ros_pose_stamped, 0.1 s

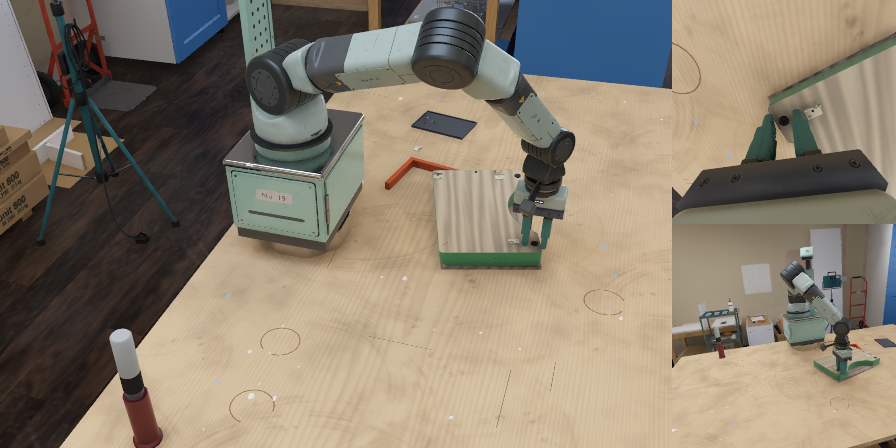R 483 33 814, 0 1 -100, -100 0 0, 26. Camera 557 -1236 1749, -30 76 -58, 94 34 -5
pose: {position: {x: 0.4832, y: 0.0330, z: 0.8144}, orientation: {x: -0.707, y: 0.707, z: 0.002, w: 0.002}}
gripper: {position: 0.0256}

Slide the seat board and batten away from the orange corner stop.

pose: {position: {x: 0.4807, y: 0.0371, z: 0.8292}, orientation: {x: -0.701, y: 0.713, z: 0.002, w: 0.002}}
